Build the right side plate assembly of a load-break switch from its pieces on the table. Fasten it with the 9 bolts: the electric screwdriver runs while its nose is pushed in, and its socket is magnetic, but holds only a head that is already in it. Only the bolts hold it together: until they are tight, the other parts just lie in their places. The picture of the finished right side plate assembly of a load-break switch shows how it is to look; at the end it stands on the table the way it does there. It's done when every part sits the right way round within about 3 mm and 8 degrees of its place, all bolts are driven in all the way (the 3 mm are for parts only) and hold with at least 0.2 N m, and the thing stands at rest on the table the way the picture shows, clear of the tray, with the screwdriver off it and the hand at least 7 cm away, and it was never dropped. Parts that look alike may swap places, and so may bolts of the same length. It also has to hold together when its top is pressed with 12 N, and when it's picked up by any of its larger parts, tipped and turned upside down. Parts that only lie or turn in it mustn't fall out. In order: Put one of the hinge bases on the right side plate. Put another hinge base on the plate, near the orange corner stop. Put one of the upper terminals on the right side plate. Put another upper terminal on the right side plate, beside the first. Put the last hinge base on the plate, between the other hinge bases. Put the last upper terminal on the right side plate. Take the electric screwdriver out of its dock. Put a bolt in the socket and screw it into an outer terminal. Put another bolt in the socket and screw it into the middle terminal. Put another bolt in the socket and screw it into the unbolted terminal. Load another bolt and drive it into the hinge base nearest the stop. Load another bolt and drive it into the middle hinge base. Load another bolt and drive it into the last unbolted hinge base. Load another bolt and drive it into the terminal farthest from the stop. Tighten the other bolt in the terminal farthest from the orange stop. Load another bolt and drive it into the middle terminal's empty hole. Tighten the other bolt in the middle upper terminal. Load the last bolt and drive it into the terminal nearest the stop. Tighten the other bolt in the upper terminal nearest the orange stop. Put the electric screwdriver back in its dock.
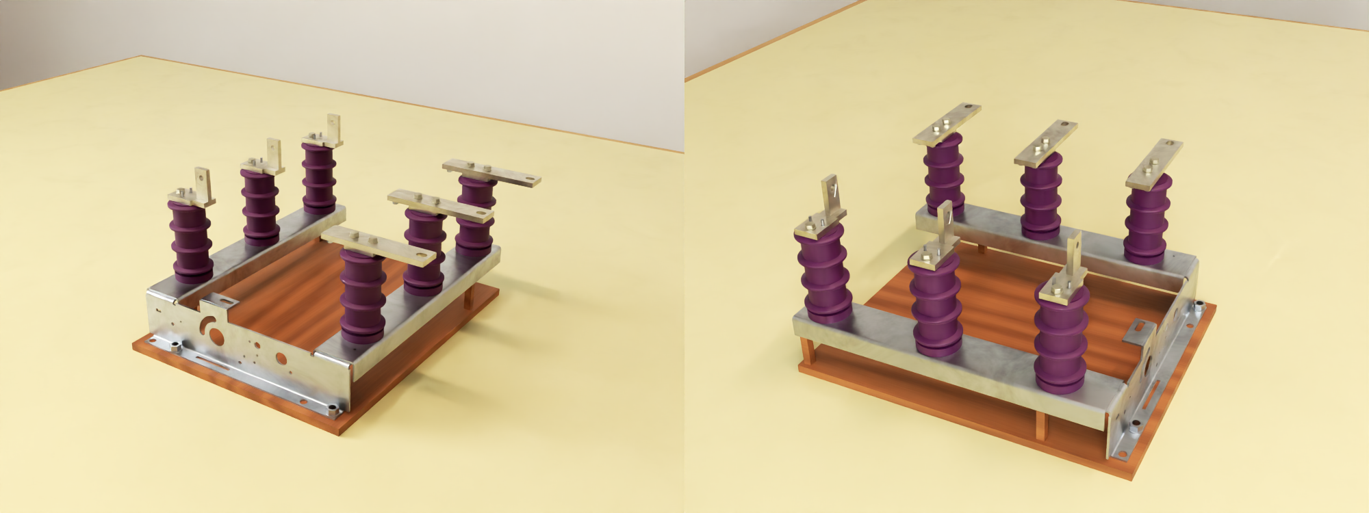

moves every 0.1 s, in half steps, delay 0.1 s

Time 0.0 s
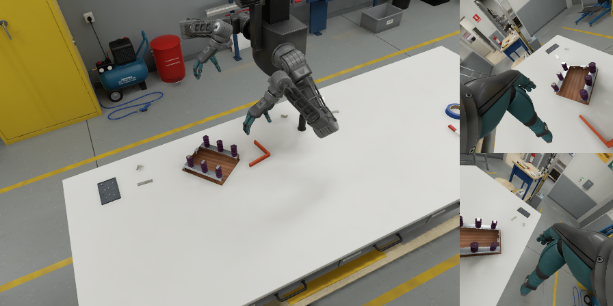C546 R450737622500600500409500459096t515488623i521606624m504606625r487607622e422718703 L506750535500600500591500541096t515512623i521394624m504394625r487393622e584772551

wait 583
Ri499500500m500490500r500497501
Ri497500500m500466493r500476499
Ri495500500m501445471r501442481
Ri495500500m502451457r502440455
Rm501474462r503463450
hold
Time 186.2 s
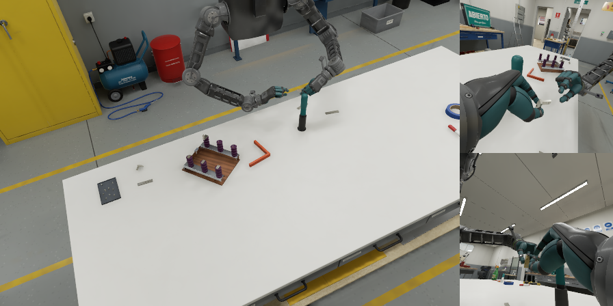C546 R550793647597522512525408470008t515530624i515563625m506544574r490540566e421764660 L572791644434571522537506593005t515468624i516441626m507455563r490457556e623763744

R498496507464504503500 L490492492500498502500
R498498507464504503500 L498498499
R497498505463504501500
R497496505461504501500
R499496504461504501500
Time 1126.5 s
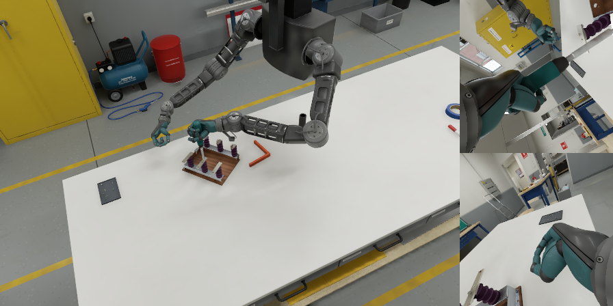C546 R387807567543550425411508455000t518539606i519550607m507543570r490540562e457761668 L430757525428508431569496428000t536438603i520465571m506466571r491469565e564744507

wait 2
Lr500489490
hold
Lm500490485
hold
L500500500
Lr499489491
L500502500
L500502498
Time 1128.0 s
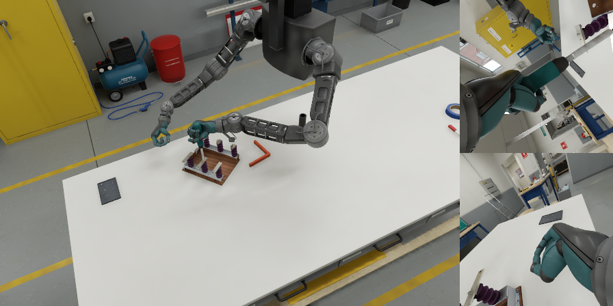C546 R387807567543550425411508455000t518539606i519550607m507543570r490540562e457761668 L430758525428508431569496428000t536438603i520465571m505466571r491469565e564744507

L499500504m500490485
L502500501
hold
L501500496
L499500494
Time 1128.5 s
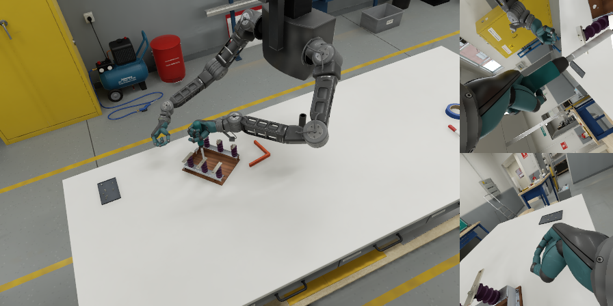C546 R387807567543550425411508455000t518539606i519550607m507543570r490540562e457761668 L430758525428508431569496428000t536438603i520465571m505466571r491469565e564744507

L495498497r499489491
Lm501490485
hold
L502500500
L504500501
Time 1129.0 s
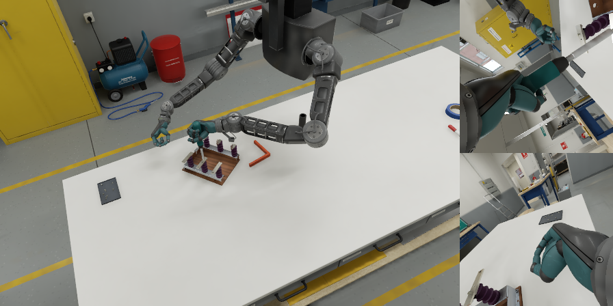C546 R387807567543550425411508455000t518539606i519550607m507543570r490540562e457761668 L429758525428508431569496428000t536438603i520465571m506466571r491469565e564744507

L505498503
L500500502r500489490e499494494
hold
L495500497
L495498497
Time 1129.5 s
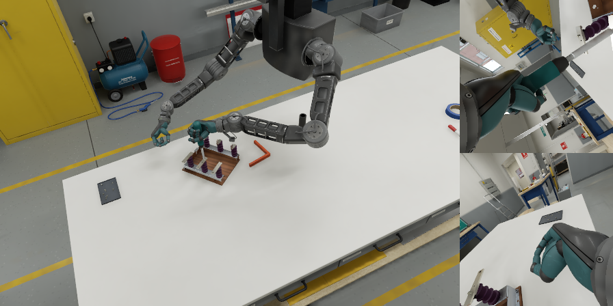C546 R387807567543550425411508455000t518539606i519550607m507543570r490540562e457761669 L430758525428508431569496428000t536438603i520465571m506466571r491469565e564744507

L497500497
L501500496
L504498499m500490484r499489490
L504498501
L500500502
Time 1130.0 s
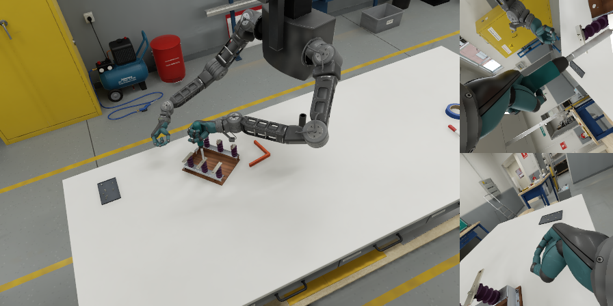C546 R387807567543550425411508455000t518539606i519550607m507543570r490540562e457761669 L430758525428508431569496428000t536438603i520465571m506466571r491469565e564743507

Lr498489491
Lm499490485
Li501491485
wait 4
Lm500490485
hold
hold
Lm501490485r500489491
hold
hold
L500500502
hold
hold
hold
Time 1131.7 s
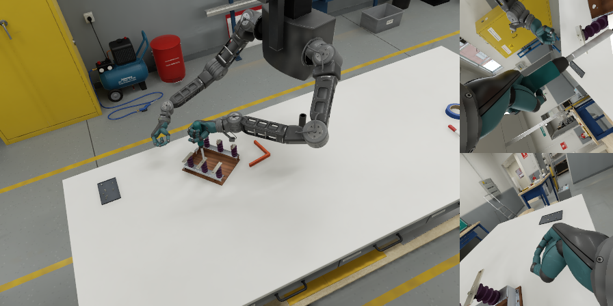C546 R387807567543550425411508455000t518539606i519550607m507543570r490540562e457761669 L430758525428508431569496428000t536438603i519465571m506466571r491469565e564743507

Li502491485
hold
Lr499489490
hold
Lm500489485
hold
hold
hold
Lr498489491
hold
hold
hold
hold
hold
Lm500489486r499489491
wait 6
Lr500489490
hold
hold
Lm500490485
hold
hold
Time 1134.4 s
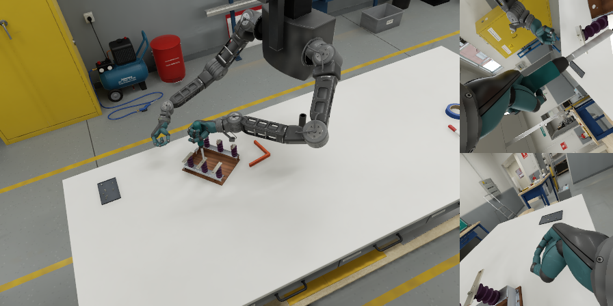C546 R387807567543550425411508455000t518539606i519550607m507543570r490540562e457761669 L430758525428508431569496428000t536438603i520465571m505466571r491469565e564743507

hold
Lr499489491
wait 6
Lr498489490
hold
hold
hold
hold
hold
Lr499489491
hold
hold
hold
hold
hold
Lr500489490
hold
hold
L500498500
L500496500
L500494500
Li501491485
L498494499r499489491
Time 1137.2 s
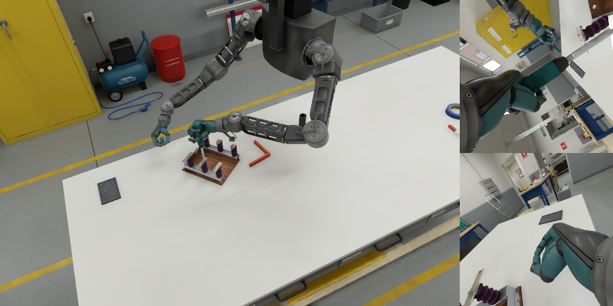C546 R387807567543550425411508455000t518539606i519550607m507543570r490540562e457761669 L430758525428508431569496428000t536438603i520465571m505466571r491469565e564743507

hold
Lm500490484
hold
hold
hold
Lr498489490
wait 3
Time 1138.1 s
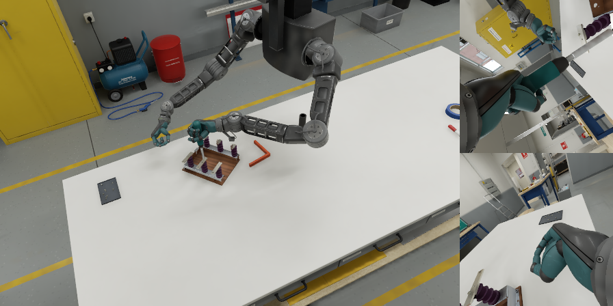C546 R387807567543550425411508455000t518539606i519550607m507543570r490540562e457761669 L430757525428508431569496428000t536438603i519465571m505466571r491469565e564743507

Lr499489491
hold
hold
Lm500490485
hold
hold
Li502491485
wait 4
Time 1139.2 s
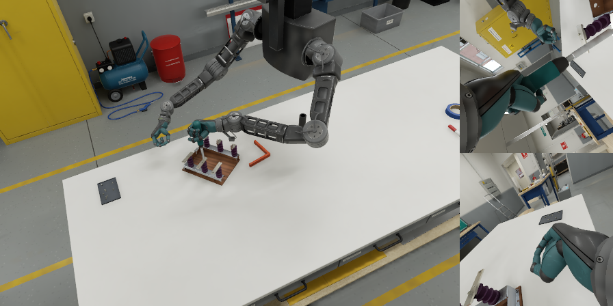C546 R387807567543550425411508455000t518539606i519550607m507543570r490540562e457761669 L430757525428508431569496428000t536438603i520465571m505466571r491469565e564743507

hold
Lr500489491
hold
hold
hold
Lm500489485
hold
hold
hold
Lr499489490
hold
hold
Lr498489491
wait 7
Lm500489486
hold
Lr499489490
hold
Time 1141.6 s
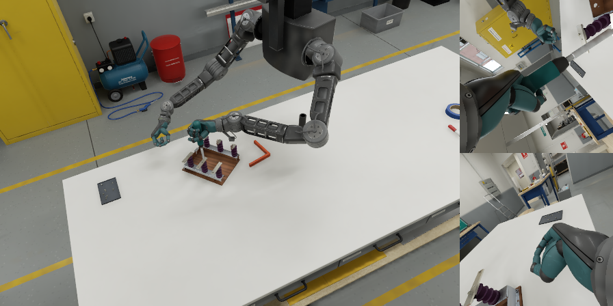C546 R387807567543550425411508455000t518539606i519550607m507543570r490540562e457761669 L430757525428508431569496428000t536438603i520465571m505466571r491469565e564743507

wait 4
Lr500489491
hold
hold
hold
Lm501490485
Lr499489490
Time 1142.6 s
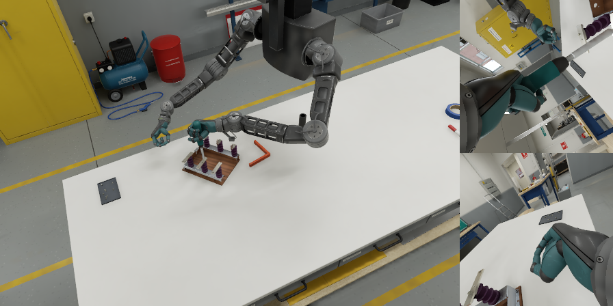C546 R387807567543550425411508455000t518539606i519550607m507543570r490540562e457761669 L430757525428508431569496428000t536438603i520465571m506466571r491469565e564743507

hold
Lm500490485
hold
hold
Lr498489490
hold
Li501491485
L500500500
Lm500490485
L500502500r499489491
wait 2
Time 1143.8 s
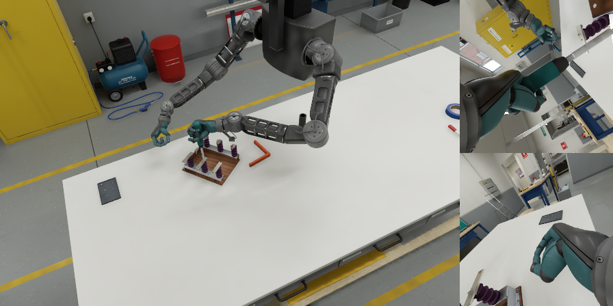C546 R387807567543550425411508455000t518539606i519550607m507543570r490540562e457761669 L430758525428508431569496428000t536438603i519465571m506466571r491469565e564743507

L502500500
hold
hold
L496498499
L494500499
hold
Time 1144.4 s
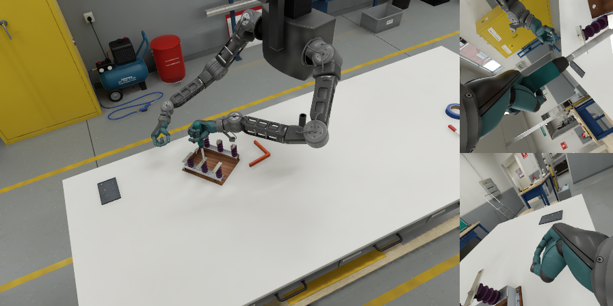C546 R387807567543550425411508455000t518539606i519550607m507543570r490540562e457761669 L430758525428508431569496428000t536438603i519465571m506466571r491469565e564744507

L501498504
L503498503
L502500500
L501500496
hold
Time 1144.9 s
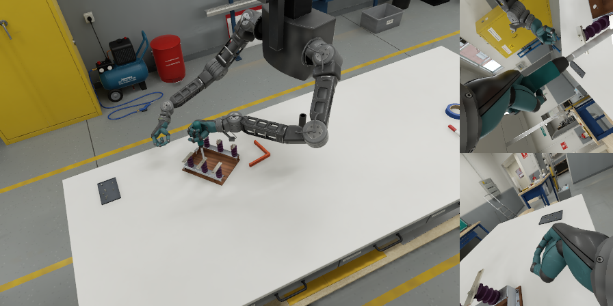C546 R387807567543550425411508455000t518539606i519550607m507543570r490540562e457761669 L430758525428508431569496428000t536438603i519465571m506466571r491469565e564744507

L499498496
L498500499
L498500500m499490484
L499500506
Li502491485
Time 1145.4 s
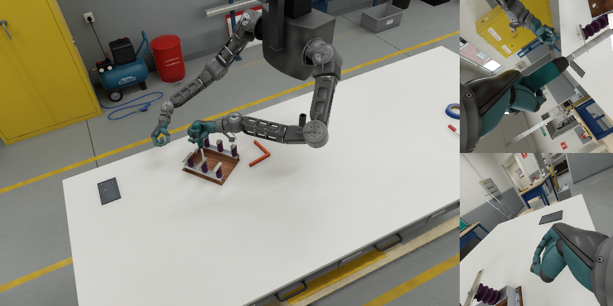C546 R387807567543550425411508455000t518539606i519550607m507543570r490540562e457761669 L430758525428508431569496428000t536438603i519465571m505466571r491469565e564744507

L499500502r500489490
L497500497m500490485
L499498494
hold
L503498497m500490485
